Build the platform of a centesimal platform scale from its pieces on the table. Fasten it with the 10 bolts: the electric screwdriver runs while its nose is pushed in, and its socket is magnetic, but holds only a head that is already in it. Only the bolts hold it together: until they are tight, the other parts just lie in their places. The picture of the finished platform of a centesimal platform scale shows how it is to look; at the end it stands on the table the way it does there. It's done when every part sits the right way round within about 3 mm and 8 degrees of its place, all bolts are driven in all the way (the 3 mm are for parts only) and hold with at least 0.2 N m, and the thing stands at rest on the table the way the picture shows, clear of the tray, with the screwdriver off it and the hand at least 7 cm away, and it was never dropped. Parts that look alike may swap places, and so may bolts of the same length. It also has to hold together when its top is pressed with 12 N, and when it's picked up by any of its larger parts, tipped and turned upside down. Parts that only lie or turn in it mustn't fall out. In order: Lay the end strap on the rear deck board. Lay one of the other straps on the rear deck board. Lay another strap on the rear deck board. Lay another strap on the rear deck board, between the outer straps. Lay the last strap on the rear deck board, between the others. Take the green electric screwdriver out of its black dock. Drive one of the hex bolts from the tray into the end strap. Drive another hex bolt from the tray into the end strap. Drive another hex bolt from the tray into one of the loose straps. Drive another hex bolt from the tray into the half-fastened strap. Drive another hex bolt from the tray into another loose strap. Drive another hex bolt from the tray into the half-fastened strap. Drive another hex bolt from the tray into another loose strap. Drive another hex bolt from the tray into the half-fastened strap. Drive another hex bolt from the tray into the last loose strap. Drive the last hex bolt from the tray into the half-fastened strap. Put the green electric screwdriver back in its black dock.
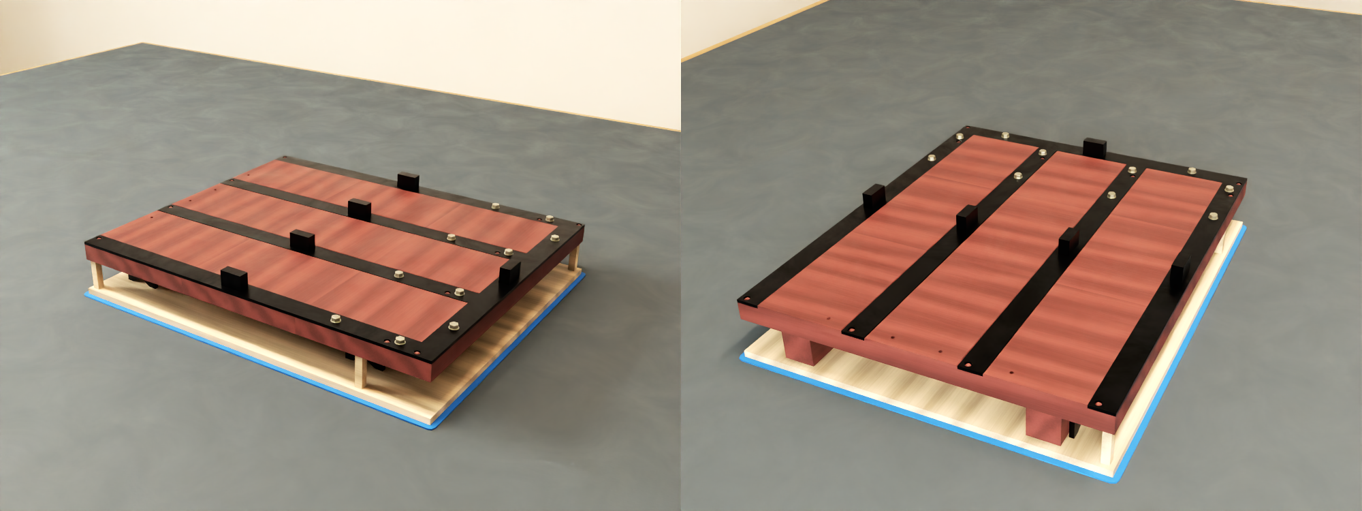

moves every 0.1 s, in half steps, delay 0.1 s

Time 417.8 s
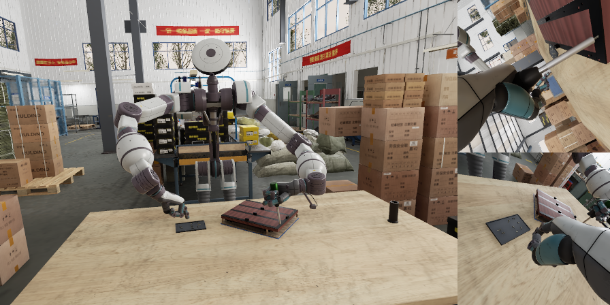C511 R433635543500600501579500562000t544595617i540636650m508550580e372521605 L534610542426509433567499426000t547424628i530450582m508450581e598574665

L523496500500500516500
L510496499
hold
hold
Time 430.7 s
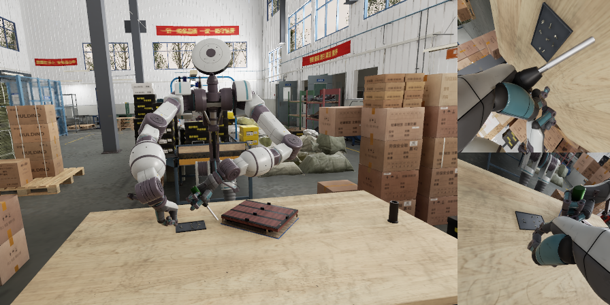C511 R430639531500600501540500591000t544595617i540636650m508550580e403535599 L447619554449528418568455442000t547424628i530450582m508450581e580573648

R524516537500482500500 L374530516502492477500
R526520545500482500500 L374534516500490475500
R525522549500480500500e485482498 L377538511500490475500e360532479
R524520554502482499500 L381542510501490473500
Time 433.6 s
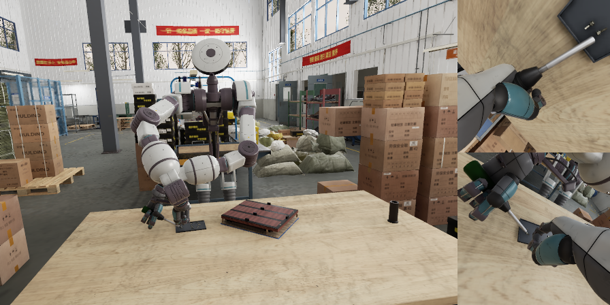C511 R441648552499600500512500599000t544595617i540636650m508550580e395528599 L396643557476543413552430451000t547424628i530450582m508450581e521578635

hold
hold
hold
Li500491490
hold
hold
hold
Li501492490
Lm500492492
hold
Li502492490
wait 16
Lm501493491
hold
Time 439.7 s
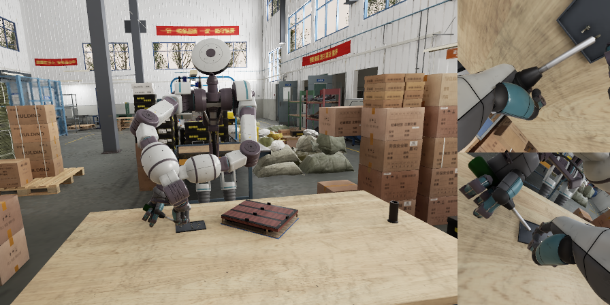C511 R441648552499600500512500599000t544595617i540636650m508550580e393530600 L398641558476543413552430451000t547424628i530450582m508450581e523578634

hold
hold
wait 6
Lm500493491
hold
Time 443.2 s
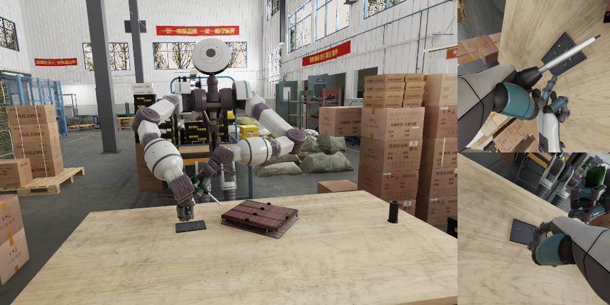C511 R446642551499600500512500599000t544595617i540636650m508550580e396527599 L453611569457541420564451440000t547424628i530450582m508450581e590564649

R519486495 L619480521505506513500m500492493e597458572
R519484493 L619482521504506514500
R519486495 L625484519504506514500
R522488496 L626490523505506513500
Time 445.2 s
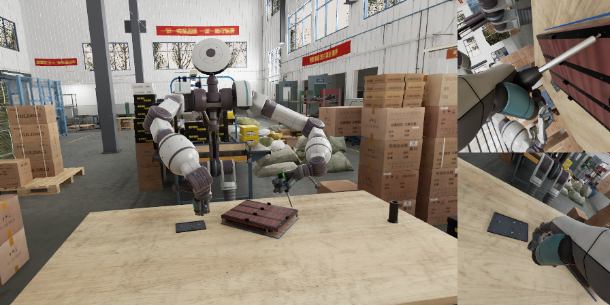C511 R465634546499600500512500599000t544595617i540636650m508550580e411526597 L551612587428522434565486425000t547424628i530450582m508450581e630555705

Lm500493492
hold
hold
hold
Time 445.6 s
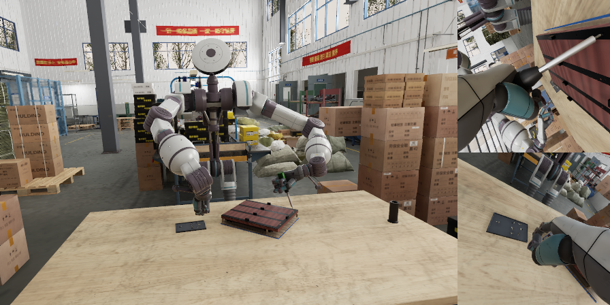C511 R465634546499600501512499599000t544595617i540636650m508550580e411527597 L551613587428522434565486425000t547424628i530450582m508450581e630555705

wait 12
Li501492490
hold
hold
hold
hold
hold
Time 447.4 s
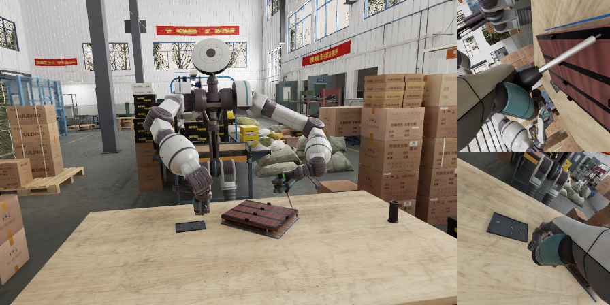C511 R465634546499600501512499599000t544595617i540636650m508550580e411527597 L551613587428522434565486425000t547424628i530450582m508450581e630555705

hold
hold
hold
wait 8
Lm500492492
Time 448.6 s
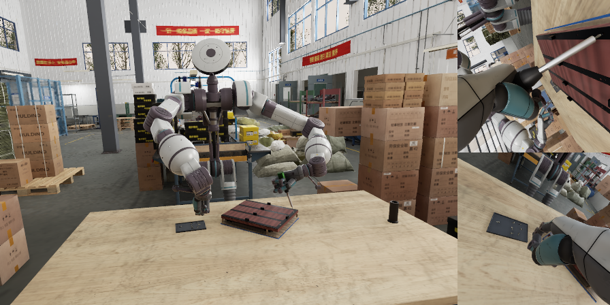C511 R465634546499600501512499599000t544595617i540636650m508550580e411527597 L551613587428522434565486425000t547424628i530450582m508450581e630555705

hold
hold
hold
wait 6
Li501491491
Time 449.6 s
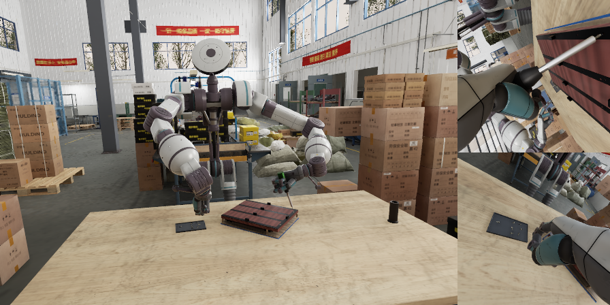C511 R465634546499600501512499599000t544595617i540636650m508550580e411527597 L551613587428522434565486425000t547424628i530450582m508450581e630555705

hold
L500500500
L502504499
L504506499
L502506499
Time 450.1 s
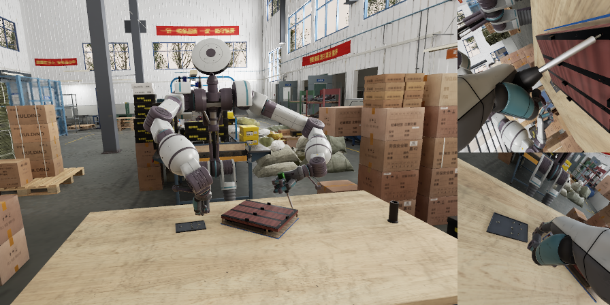C511 R465634546499600501512499599000t544595617i540636650m508550580e411527597 L551613587428522434565486425000t547424628i530450582m508450581e630555705

L502504499
L500504500
hold
L498504501i501492490
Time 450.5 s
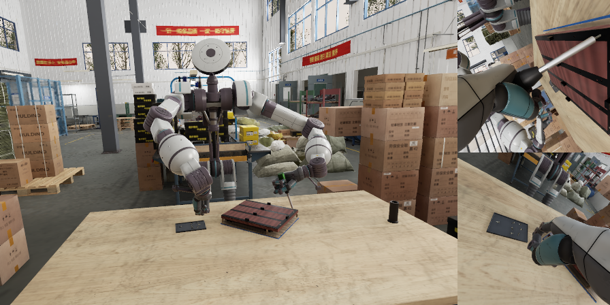C511 R465634546500600501512499599000t544595617i540636650m508550580e411527597 L551614587429523434565486425000t547424628i529450582m507450581e630555704

L498502501
L498502501
L498502501
L496502499m501492492
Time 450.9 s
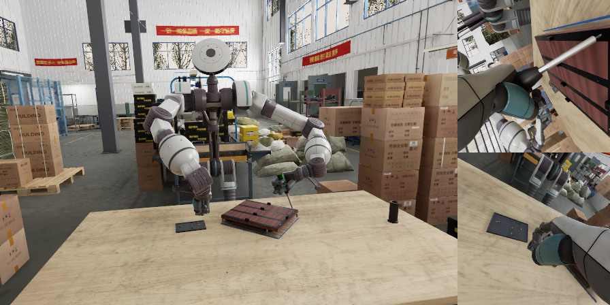C511 R465634546499600501512499599000t544595617i540636650m508550580e411527597 L551614587429524434565486425000t547424628i529450582m507450581e629555704

L500498500499500504500
L513492501499500513500
L525486500499500521500
L529484501500500523500
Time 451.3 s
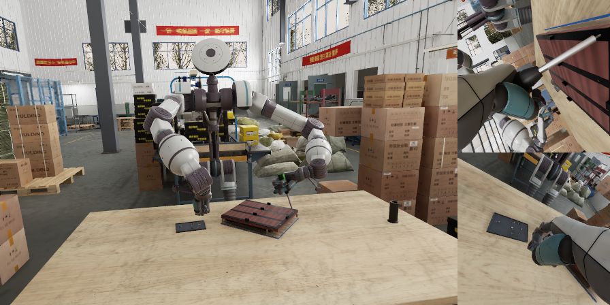C511 R465634546499600501512499599000t544595617i540636650m508550580e411527597 L551614587428521434565488425000t547424628i529450582m508450581e629556704

L531484500500500523500
L529486501500500523500
L529488499499500521500m500492492
L529492499499500521500
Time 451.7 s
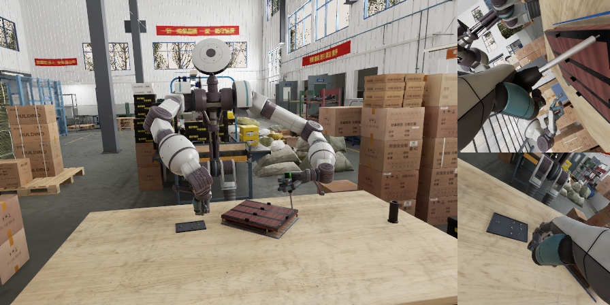C511 R465634546499600501512499599000t544595617i540636650m508550580e411527597 L558610587425507434566501425000t547424628i530450582m508450581e627560705

L527494499501500518500
L515498500501500510500
hold
hold
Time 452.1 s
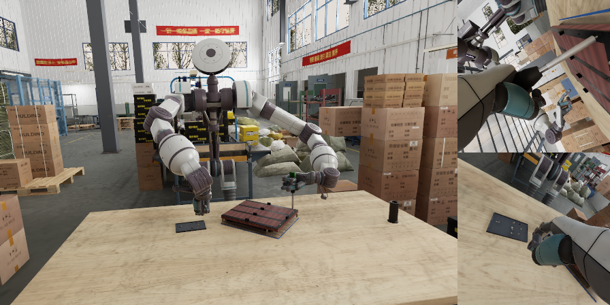C511 R465634546499600501512499599000t544595617i540636650m508550580e411527597 L563609587425499434566508425000t547424628i530450582m508450581e625563704

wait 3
L500506500m499492492
L500510500
L500512500
L502512499
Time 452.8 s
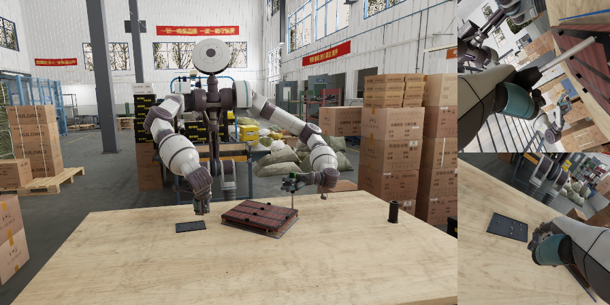C511 R465634546499600501512499599000t544595617i540636650m508550580e411527597 L563609587425499434566508425000t547424628i529450582m507450581e625563704

Li502492491
hold
L501508502m501492492
hold
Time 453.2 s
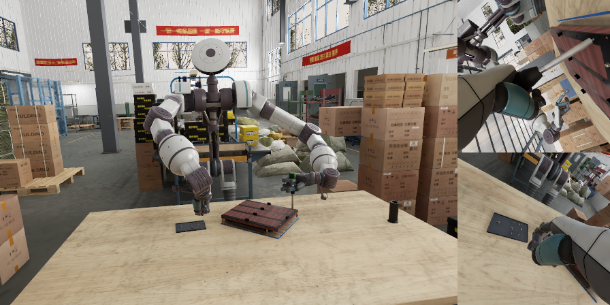C511 R465634547500600501512499599000t544595617i540636650m508550580e411527597 L563610587425500434566508425000t547424628i530450582m507450581e625563704

L501508502
L502508501
L502510501
Li501492490
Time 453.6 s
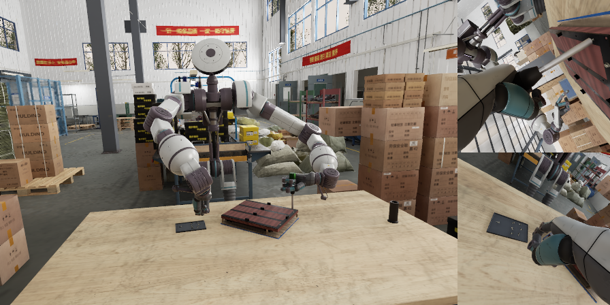C511 R465634547500600501512499599000t544595617i540636650m508550580e411527597 L562610587425501434566507425000t547424628i530450582m508450581e625563704

hold
hold
hold
hold
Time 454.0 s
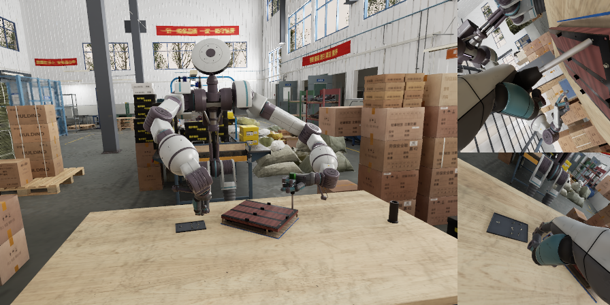C511 R465634547500600501512499599000t544595617i540636650m508550580e411527597 L562611587425501434566507425000t547424628i530450582m508450581e625564703

hold
hold
L502510501
hold
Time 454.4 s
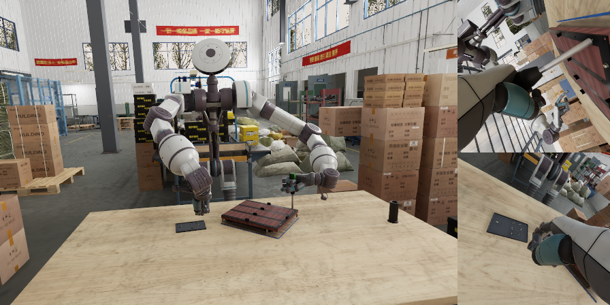C511 R465634547500600501512499599000t544595617i540636650m508550580e411527597 L563611587425501434566507425000t547424628i530450582m508450581e625564703

hold
hold
Lm500492492
hold
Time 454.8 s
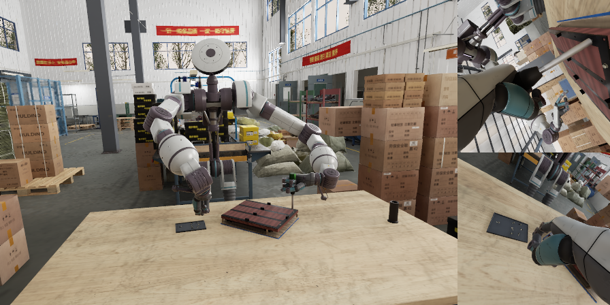C511 R465634547500600501512499599000t544595617i540636650m508550580e411527597 L563611587425501434566507425000t547424628i530450582m508450581e625564703

L501510504
hold
hold
L502510501
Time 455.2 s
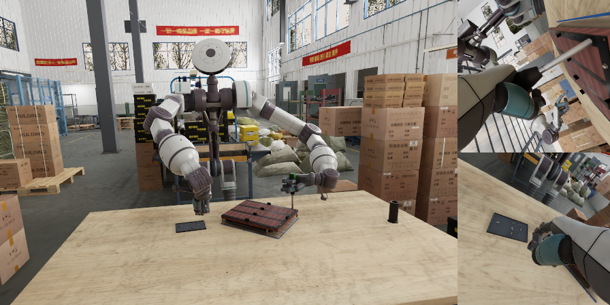C511 R465634546500600501512499599000t544595617i540636650m508550580e411527597 L562611587425501434566507425000t547424628i530450582m508450581e625564703

hold
hold
hold
hold
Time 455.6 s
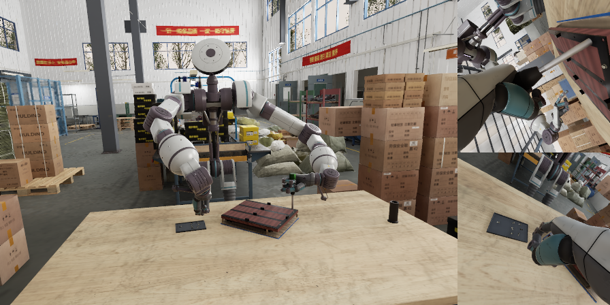C511 R465634547500600501512499599000t544595617i540636650m508550580e411527597 L563611587425501434566507425000t547424628i530450582m508450581e625564703

L502510501
hold
hold
hold
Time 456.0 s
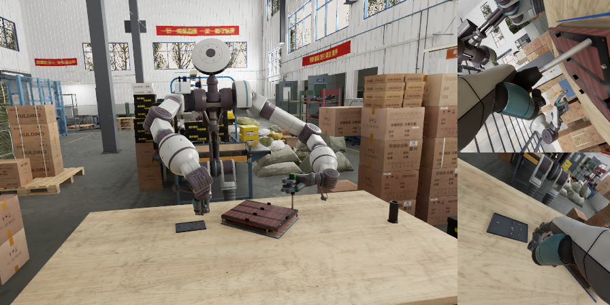C511 R465634547500600501512499599000t544595617i540636650m508550580e411527597 L563611587425501434566507425000t547424628i530450582m508450581e625564703

hold
L501510504
Le460572523
Li502492490
Lm500492493
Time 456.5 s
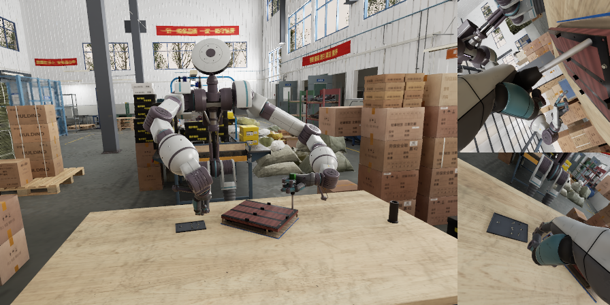C511 R465634546500600501512499599000t544595617i540636650m508550580e411527597 L562611587425501434566507425000t547424628i530450582m508450581e623568705

hold
hold
hold
hold
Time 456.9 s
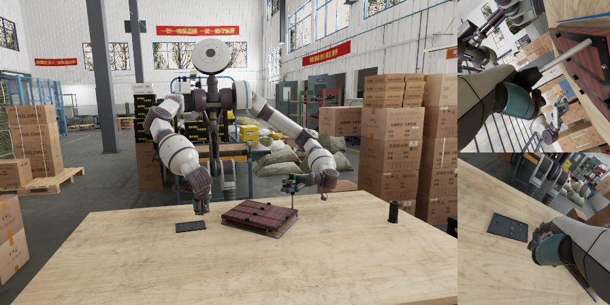C511 R465634546500600501512499599000t544595617i540636650m508550580e411527597 L562611587425501434566507425000t547424628i530450582m507450581e620572706

hold
hold
hold
Li501492490
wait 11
Lm501492492
hold
hold
hold
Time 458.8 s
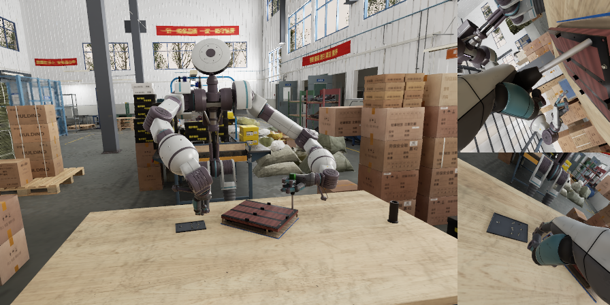C511 R465634546500600501512499599000t544595617i540636650m508550580e411527597 L562611587425501434566507425000t547424628i530450582m508450581e620572706

hold
hold
hold
hold
hold
Lm500492492
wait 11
Li502492491
hold
hold
hold
hold
hold
Li501492490
hold
hold
Lm500493492
hold
hold
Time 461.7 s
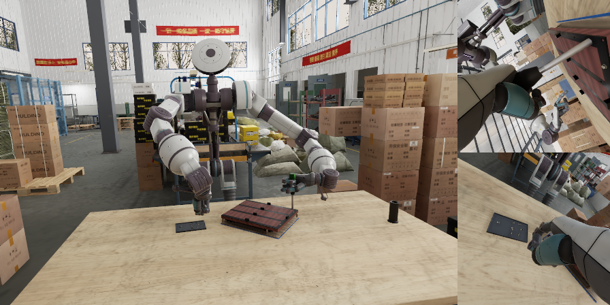C511 R465634547500600501512499599000t544595617i540636650m508550580e411527597 L562611587425501434566507425000t547424628i530450582m508450581e620572706

hold
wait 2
L501496502
R500500500 L496474501496504501500
R500498500 L479460507495514497500
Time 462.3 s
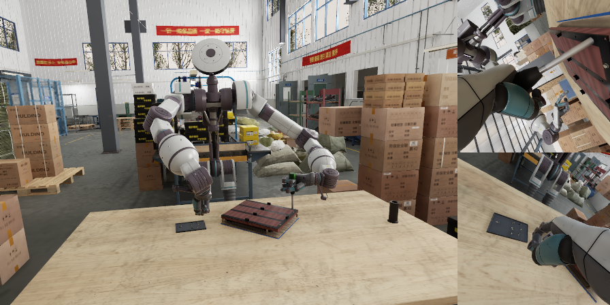C511 R465634547499600501512499599000t544595617i540636650m508550580e411527597 L562610587425501434566507425000t547424628i530450582m507450581e621572707

L456450514494526493500
R496502501500502500500 L429460523495536487500
R493506504500504500500 L408472526494542485500
R486504504500510500500 L394484528494542485500
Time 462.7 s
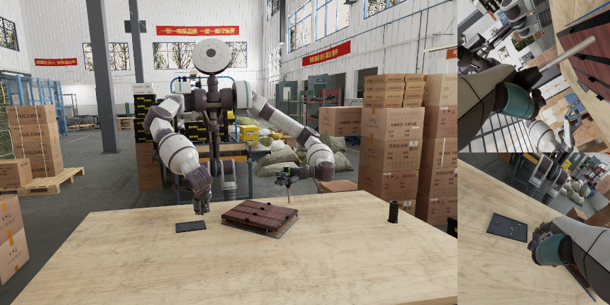C511 R465634546499600501513500599000t544595617i540636650m508550580e410526597 L551601591413503450550500413000t547424628i530450582m508450581e622569702

R479502506500516500500 L388490531492542486500
R472504511500522500500 L385496534490542484500
R467504515500526500500 L387498534488540487500
R463502516499528498500 L387502536488540487500
